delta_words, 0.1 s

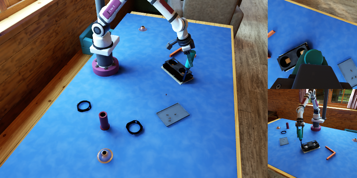R 311 652 863, 40 92 4, -2 6 -100, 33. Camera 814, 0 71 71, 100 0 0

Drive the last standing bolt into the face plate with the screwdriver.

R right 5 down 3 near 6 tipaway 3 tipleft 2 close 33
